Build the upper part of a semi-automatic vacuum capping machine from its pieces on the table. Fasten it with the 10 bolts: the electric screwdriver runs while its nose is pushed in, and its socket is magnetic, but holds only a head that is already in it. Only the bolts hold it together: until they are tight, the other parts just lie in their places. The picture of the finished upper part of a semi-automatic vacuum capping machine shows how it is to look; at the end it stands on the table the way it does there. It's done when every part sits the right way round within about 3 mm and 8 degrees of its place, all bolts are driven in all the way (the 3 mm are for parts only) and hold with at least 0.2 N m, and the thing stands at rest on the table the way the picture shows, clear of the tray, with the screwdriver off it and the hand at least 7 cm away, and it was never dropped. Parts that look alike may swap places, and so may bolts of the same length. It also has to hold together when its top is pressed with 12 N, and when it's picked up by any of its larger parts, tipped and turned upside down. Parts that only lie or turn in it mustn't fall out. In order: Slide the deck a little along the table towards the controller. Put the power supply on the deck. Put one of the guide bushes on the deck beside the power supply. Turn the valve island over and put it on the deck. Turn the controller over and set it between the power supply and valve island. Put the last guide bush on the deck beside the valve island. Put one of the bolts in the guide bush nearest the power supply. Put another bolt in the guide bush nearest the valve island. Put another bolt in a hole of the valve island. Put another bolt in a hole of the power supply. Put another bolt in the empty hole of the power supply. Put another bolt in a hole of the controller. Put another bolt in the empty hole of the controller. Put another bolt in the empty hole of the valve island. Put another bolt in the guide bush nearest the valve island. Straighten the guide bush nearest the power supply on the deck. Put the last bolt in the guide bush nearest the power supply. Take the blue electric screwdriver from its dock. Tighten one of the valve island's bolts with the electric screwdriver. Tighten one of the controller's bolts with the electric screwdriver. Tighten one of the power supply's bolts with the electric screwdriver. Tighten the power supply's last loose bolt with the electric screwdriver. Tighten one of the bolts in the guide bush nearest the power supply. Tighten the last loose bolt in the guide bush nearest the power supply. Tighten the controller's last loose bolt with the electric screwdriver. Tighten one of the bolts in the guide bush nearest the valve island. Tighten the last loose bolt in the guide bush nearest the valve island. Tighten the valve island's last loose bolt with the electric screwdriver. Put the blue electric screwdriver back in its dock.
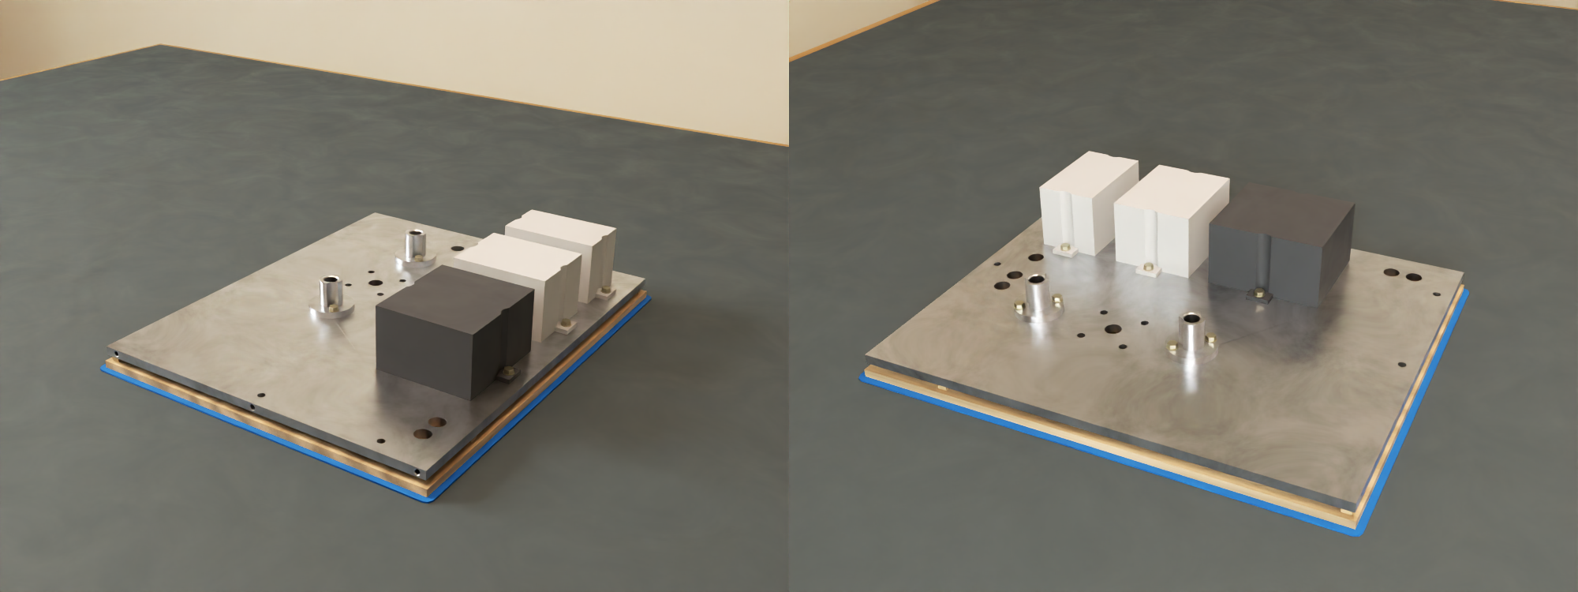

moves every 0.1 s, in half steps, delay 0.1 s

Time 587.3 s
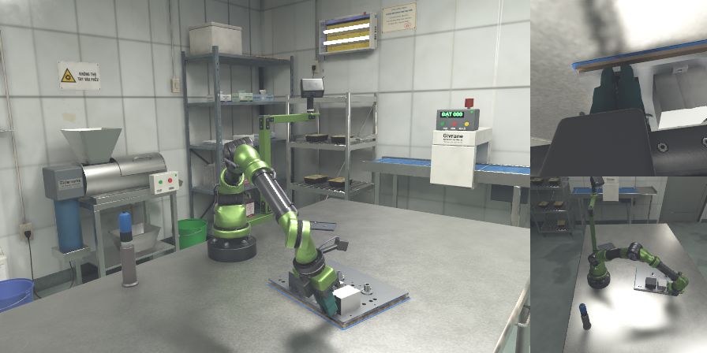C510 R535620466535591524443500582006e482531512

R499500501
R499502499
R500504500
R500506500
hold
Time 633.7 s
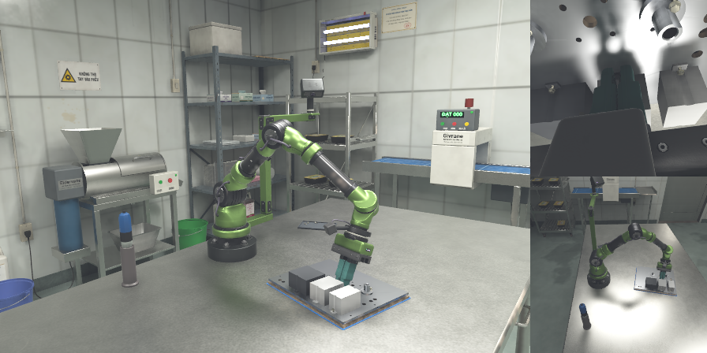C510 R545618492468592480557502418006e508520534

R500504500
hold
hold
R501500501
R499500501
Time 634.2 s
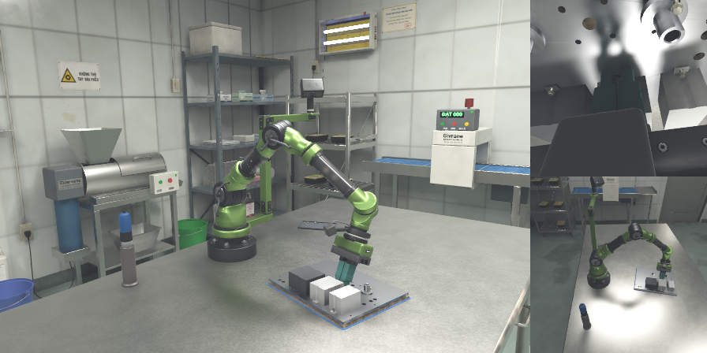C510 R545619492468592480557502418006e508520534

hold
R499502499
R501504499
R500506500
hold
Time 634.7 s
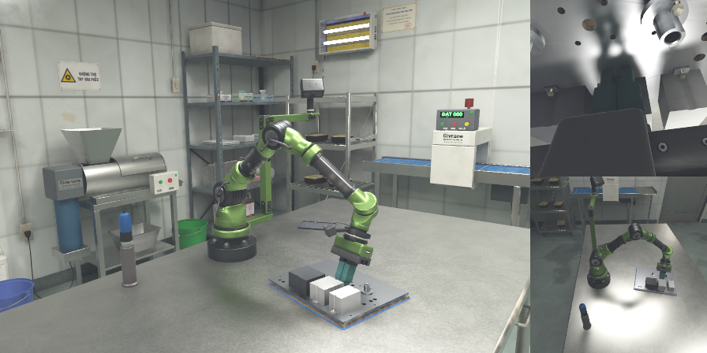C510 R545620492468592480557502418006e508521534

hold
hold
hold
hold
hold
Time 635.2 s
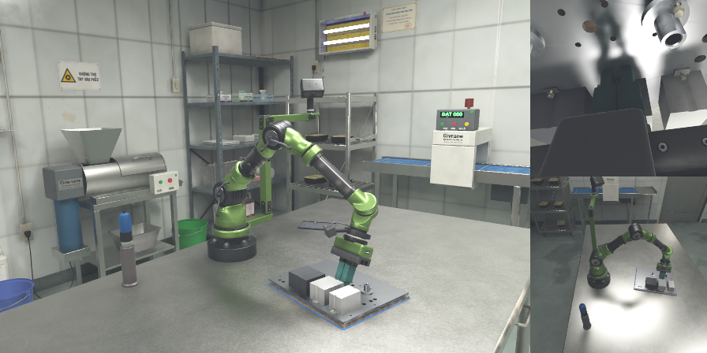C510 R545620492468592480557502418006e509521534

hold
hold
R500500500500500500514
R500500500500500500506
hold
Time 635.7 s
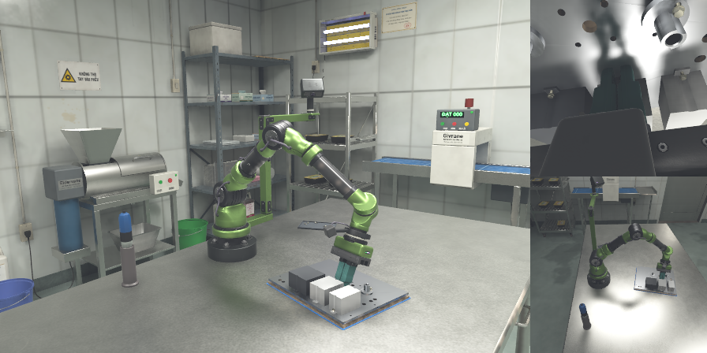C510 R545620492468592480557502418006e509521534

hold
hold
hold
hold
hold
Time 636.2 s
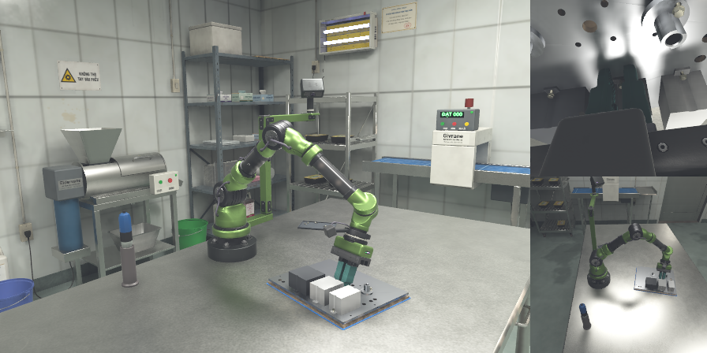C510 R545620492468592480557502418012e509521534

hold
hold
hold
hold
hold
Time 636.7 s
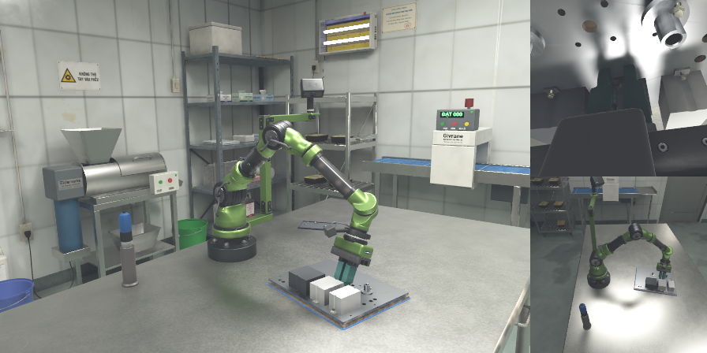C510 R545620492468592480557502418012e509521534

hold
hold
hold
hold
hold
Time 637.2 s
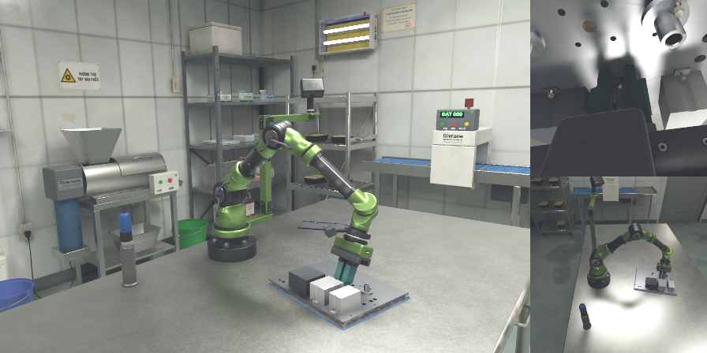C510 R545620492468592480557502418012e509521534

hold
hold
hold
hold
hold
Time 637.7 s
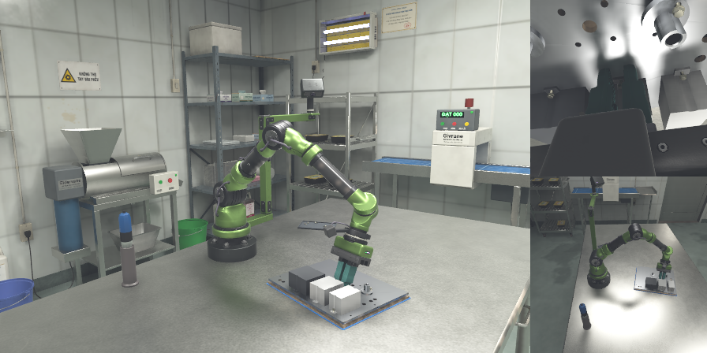C510 R545620492468592480557502418012e509521534

hold
hold
hold
hold
hold
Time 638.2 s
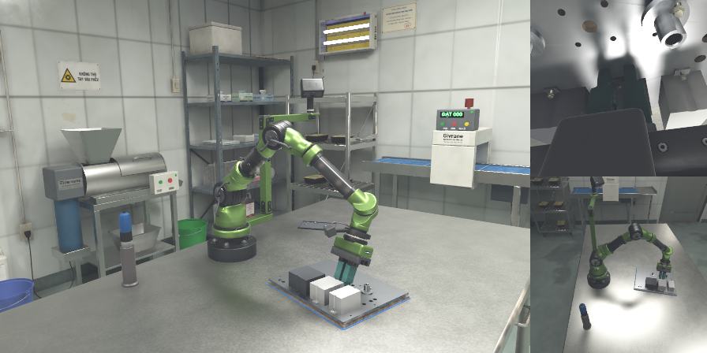C510 R545620492468592480557502418012e509521534

hold
hold
hold
hold
hold
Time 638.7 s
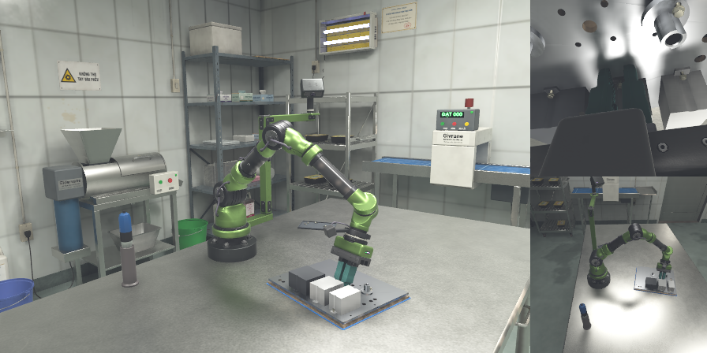C510 R545620492468592480557502418012e509521534

hold
hold
hold
hold
hold
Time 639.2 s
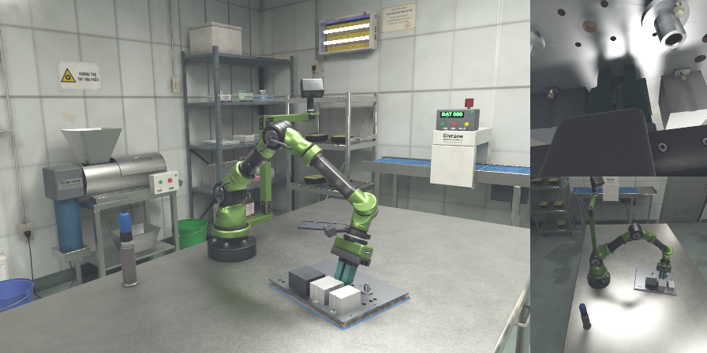C510 R545620492468592480557502418012e509521534

hold
hold
hold
hold
hold
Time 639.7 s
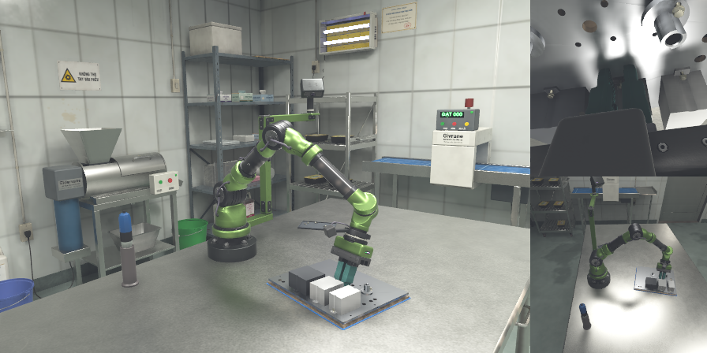C510 R545620492468592480557502418012e509521534

hold
hold
hold
hold
hold
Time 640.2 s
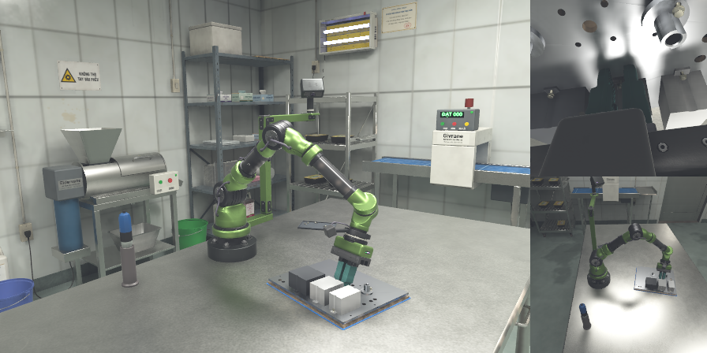C510 R545620492468592480557502418012e509521534

hold
hold
hold
hold
hold
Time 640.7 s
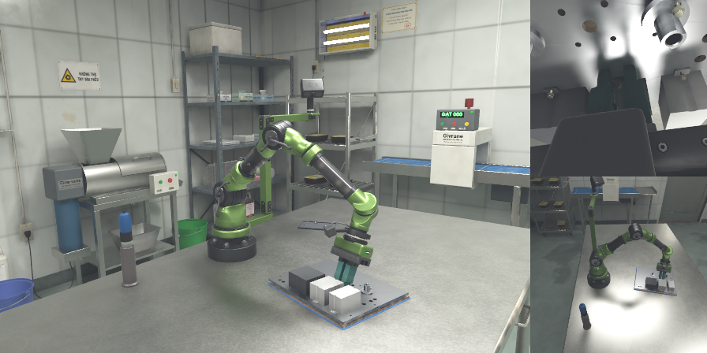C510 R545620492468592480557502418012e509521534

hold
hold
hold
hold
hold
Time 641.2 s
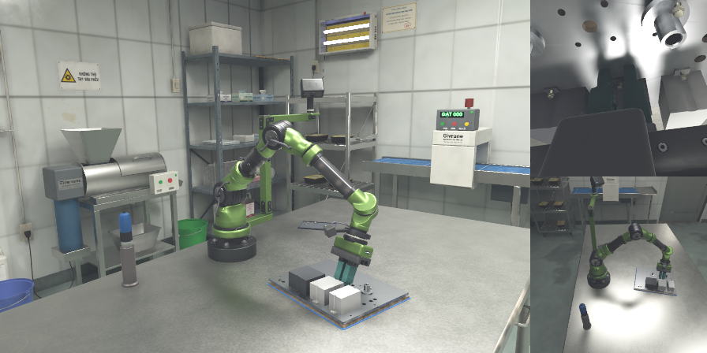C510 R545620492468592480557502418012e509521534

hold
hold
hold
hold
hold
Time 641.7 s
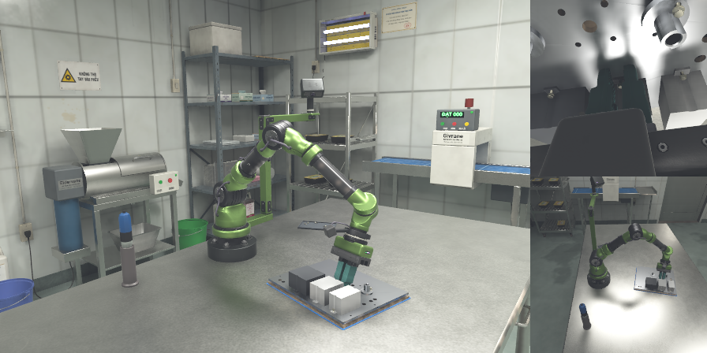C510 R545620492468592480557502418012e509521534

hold
hold
hold
hold
hold
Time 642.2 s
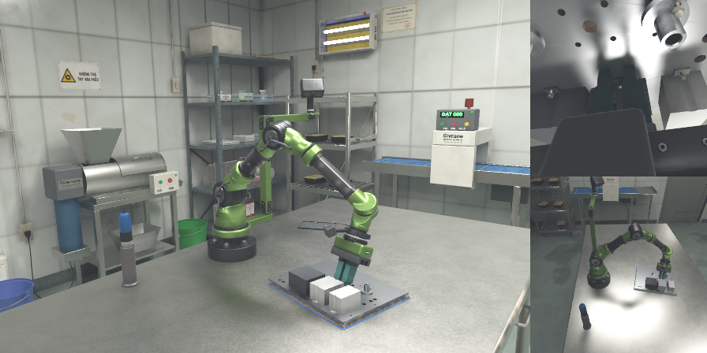C510 R545620492468592480557502418012e509521534

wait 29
R499498499
R499494499
R501488501
R506480509
R510470518503498500500
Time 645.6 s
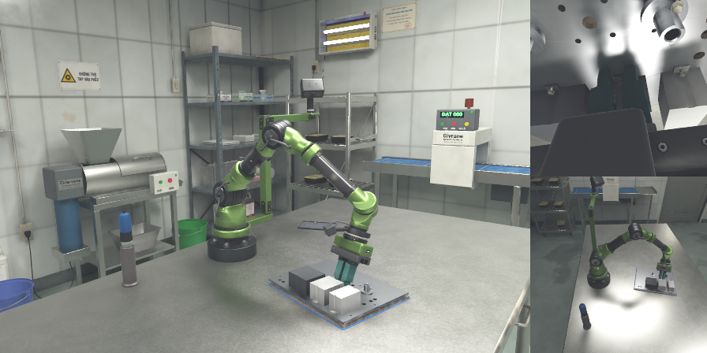C510 R545619492468592480557502418012e508520534

R510468533506496500503
R508472554510492499500
R504482578516490499500
R498492598518486499500
R495498609523484497495
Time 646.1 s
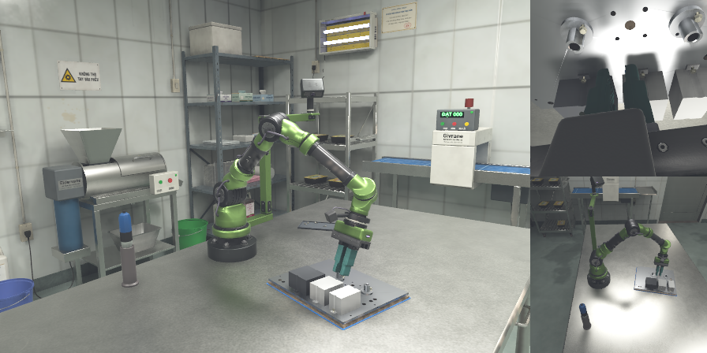C510 R547612503470594485562507421015e506515539

R495502615524484496500
R497504613524484496500
R500502613524484496505
R503502613525484494500
R507502615524484493500
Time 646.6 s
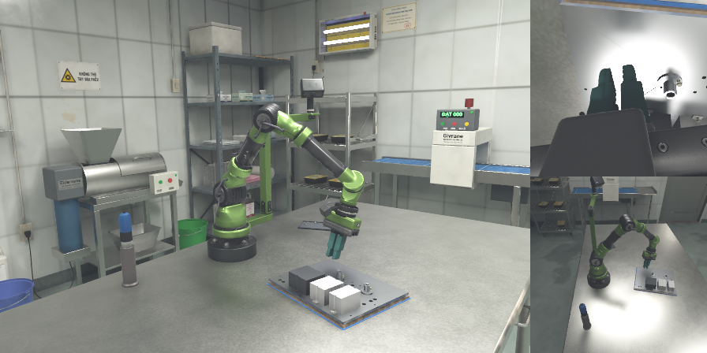C510 R546612533474597500573519435010e501508545

R510502615524484493500
R510500615524484493500
R508500613523484492500
R505500613524484490500e504502501
R503500613524484490500
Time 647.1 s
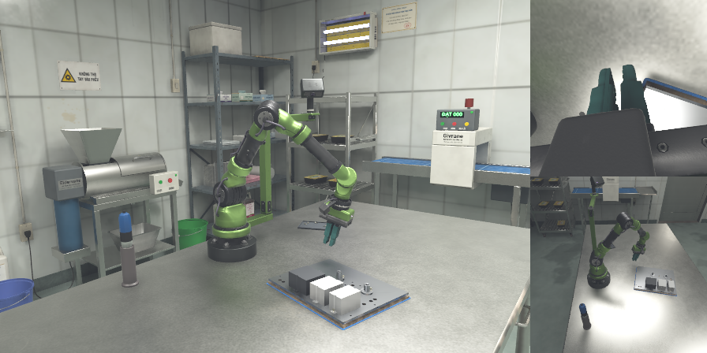C510 R549612564480596517584526451010e501507549

R497500613523484489500
R490500615523484489500
R483500613523484489500
R481500612521484487500
R480500610521484487500
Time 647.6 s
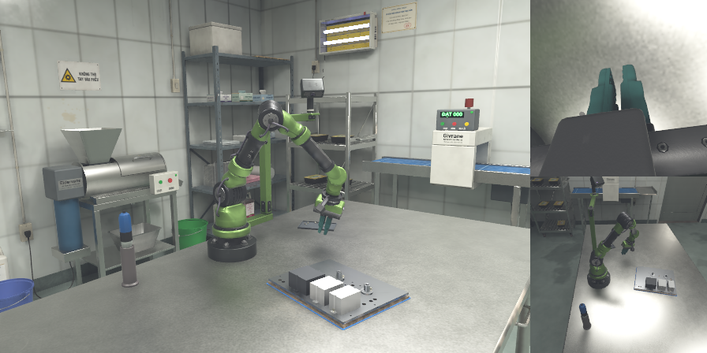C510 R548613594485593534592525470010e503507550

R481500612521486487500
R484498615520486486500
R487498615521486484500
R493498615521486484500
R497500613521486484500
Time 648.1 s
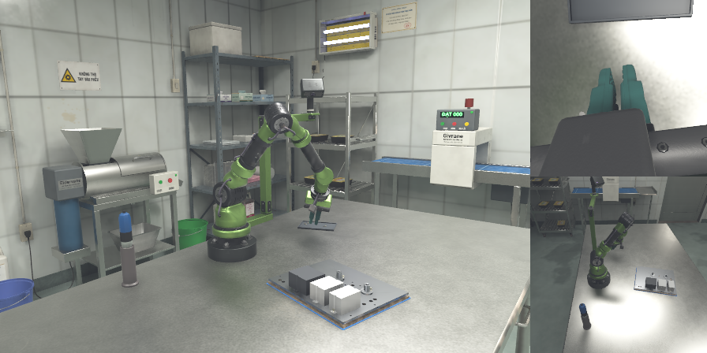C510 R543612625491587548598517488010e510510553

R498500612520486483500
R497504605520488483500
R497510591517490486500
R498516572514492489500
R500518545509494492500
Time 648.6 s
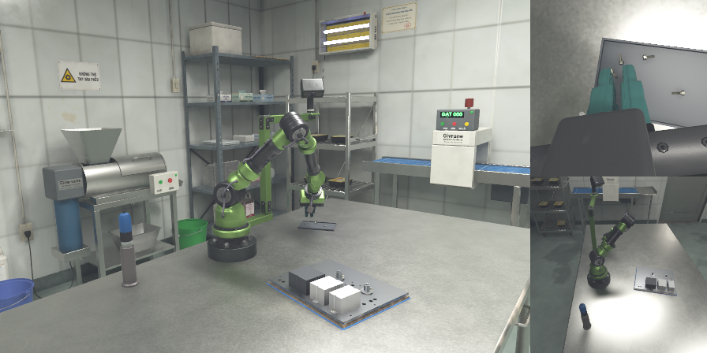C510 R542613653496578562600504502010e522518562

R501518524
R503512508
R501508501501500499500
hold
hold
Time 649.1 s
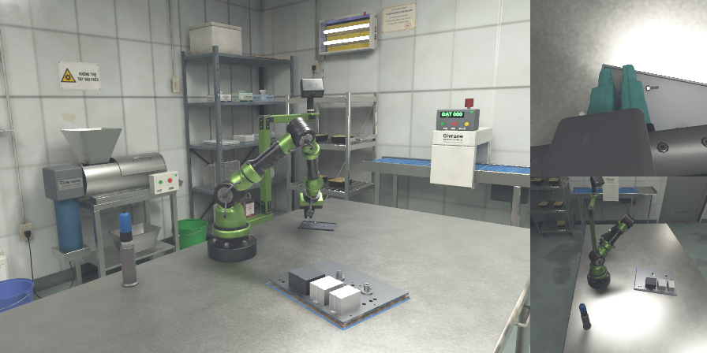C510 R542617659497576565600500504010e527522566

hold
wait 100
R500502500501500501500
R500506500504498501500
R500512497508496500500
R500514497508496500500
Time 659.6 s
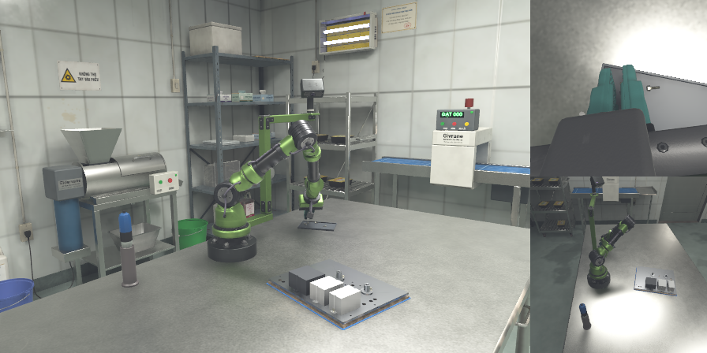C510 R542618659496574567600500506010e528523564

R499516499508498500500
R500514500507498501500
R500510500
R500506500
hold
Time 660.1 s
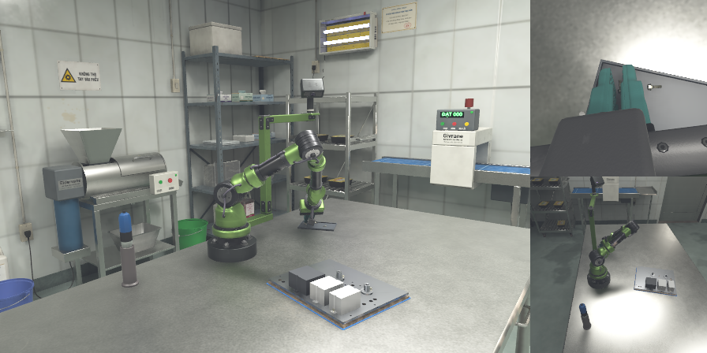C510 R542621659494571571600500508010e532531559

hold
R500502500500500500490
hold
R500500500
hold
hold
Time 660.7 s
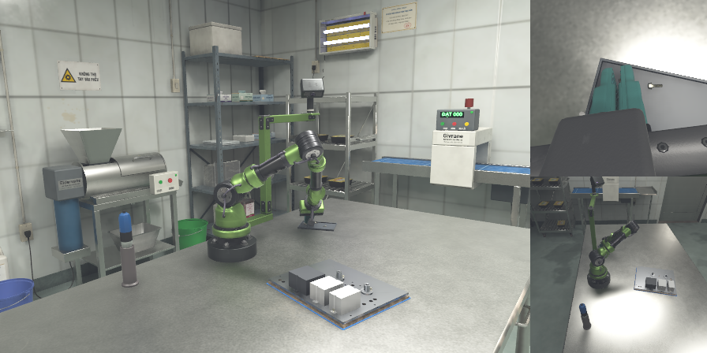C510 R542622659494571571600500508006e533532559

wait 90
R500498500
R501492499
R500482494499502501500
R499468487499506504500
R497452475499514510500
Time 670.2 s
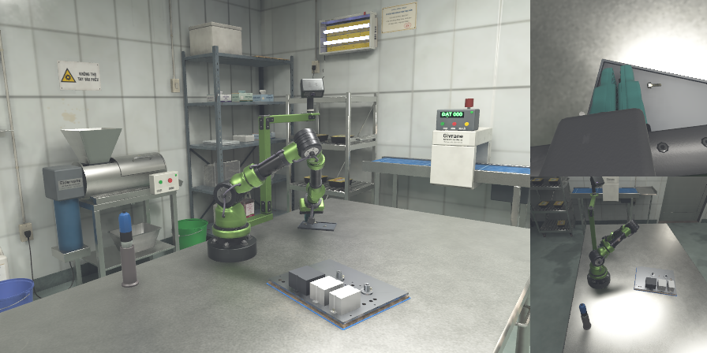C510 R542619658495571570600501507006e532530559

R497442460496522516500
R502446442493530524500
R506456426493538530500
R510472414493546535500
R514484410493550538500
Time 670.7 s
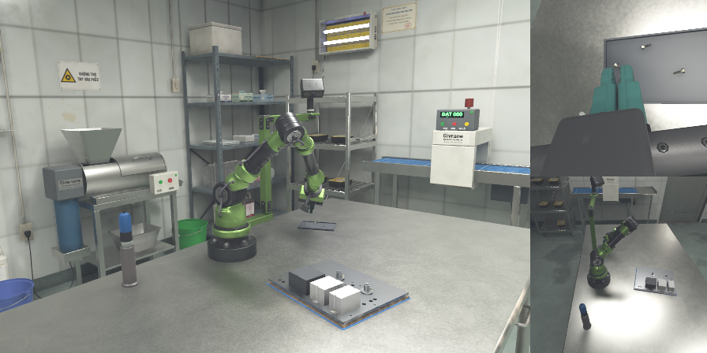C510 R542606643499574568596520479006e517517550

R516490408493552538500
R517494407493554538500
R519494405494556537500
R517494404496556535500
R516494402496554533500
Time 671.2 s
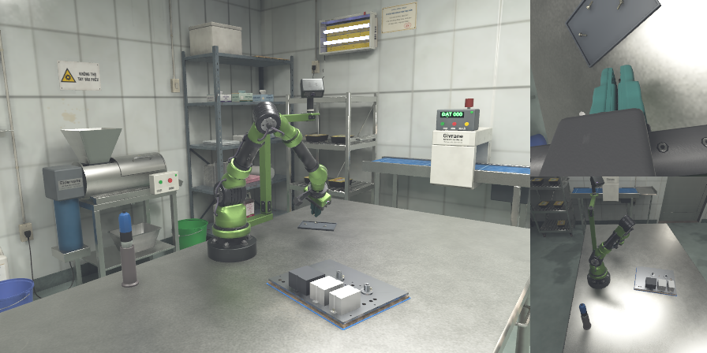C510 R546603618506578563562546437006e500509543

R514496398496554533500
R513498394497552531500
R512500393499550530500
R512500390500550528500
R512500390501550527500
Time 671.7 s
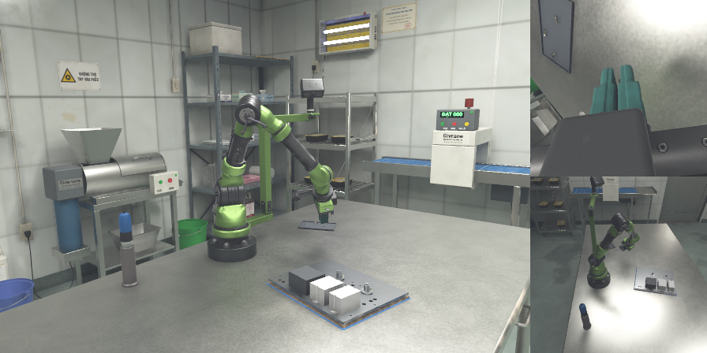C510 R549603590512581557511556418006e487503544

R507500391500550525500
R502498391500552525500
R492498392503554525500
R480500395504554524500
R469500398504554524500
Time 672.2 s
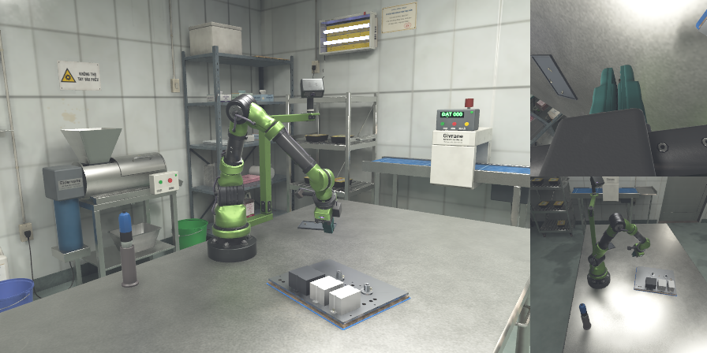C510 R549602564518583552463555425006e482502544

R461500398506556525500
R452502401506556525500
R451502402507556524500
R454502402508558523500
R458504404511558523500
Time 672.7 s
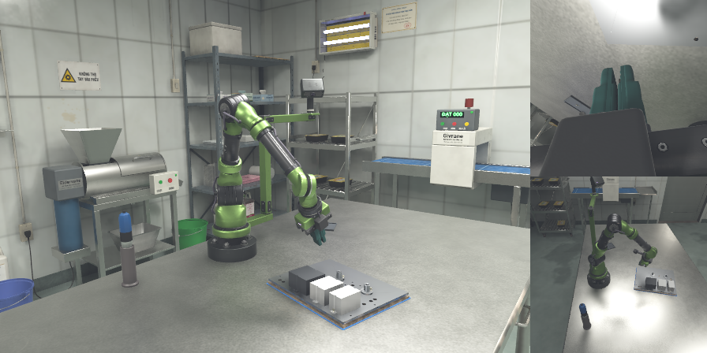C510 R538602537525585546421546459006e477501544

R466504404511558523500
R472504404511560523500
R476506405511562520500
R478506407513562518500
R479504405516560518500
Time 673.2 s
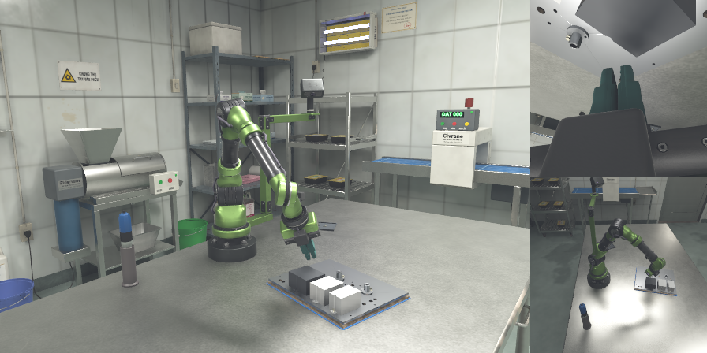C510 R528603509533586539406527519006e475505537

R479506405516560518500
R480512407517560517500
R482520411516558516500e500536455
R487530422514552511500
R495540438511542509500
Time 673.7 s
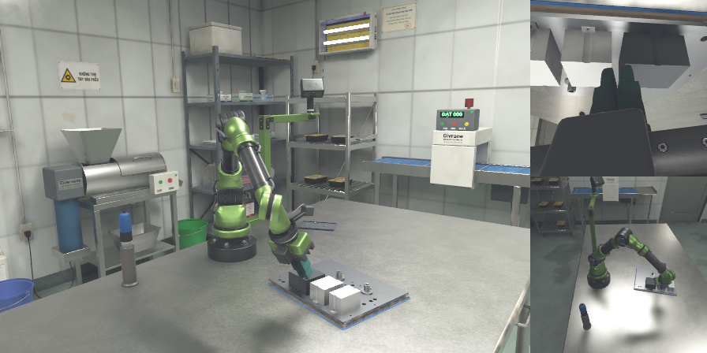C510 R523606486539586534425508565006e476513526

R504546459508528506500
R510544479504518504500
R513536496
R510526504
R507514504500500500500
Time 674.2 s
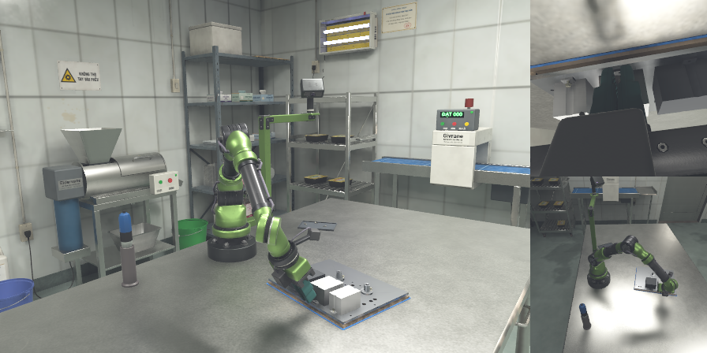C510 R524617477542586530442500582006e478521518

R503506503
hold
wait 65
R501500501
R503502503
R507504504
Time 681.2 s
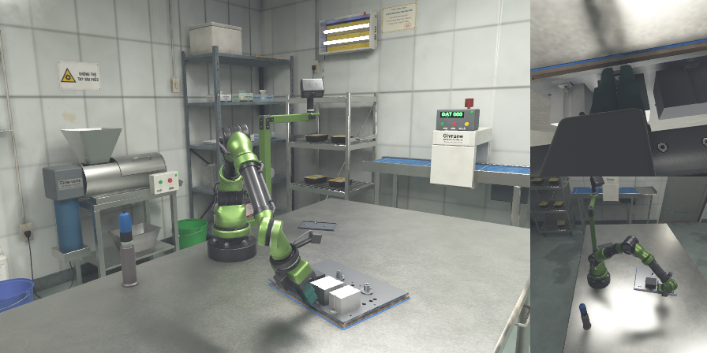C510 R525618478542586530442500582006e479522518

R508504506
R506506506
hold
R500504500
hold
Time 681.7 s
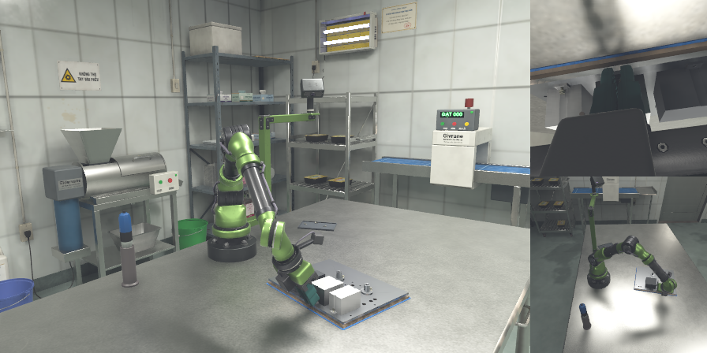C510 R526620479542586530442500582006e479522518

R501502499
hold
hold
R499502501
hold
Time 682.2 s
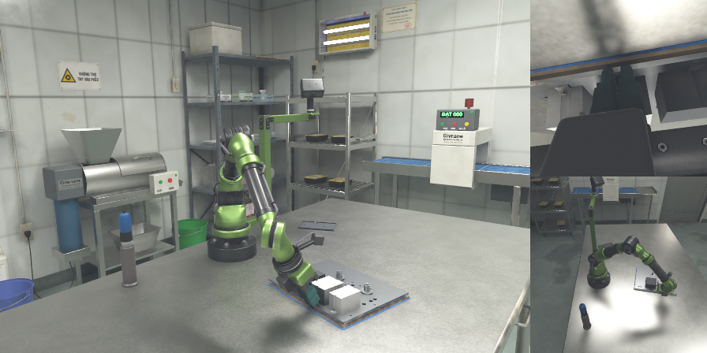C510 R526620478542586530442500582006e480522518

R500502500
R500504500501500501500
R501504501
hold
R501502501
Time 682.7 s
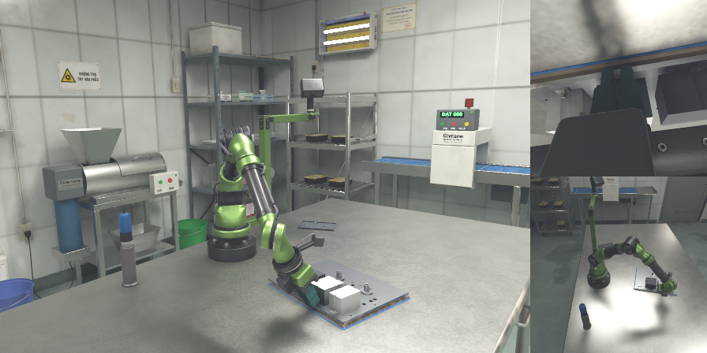C510 R526621478542586530443499582006e480523517

hold
hold
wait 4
R501502501500500500514
R501502501500500500506
hold
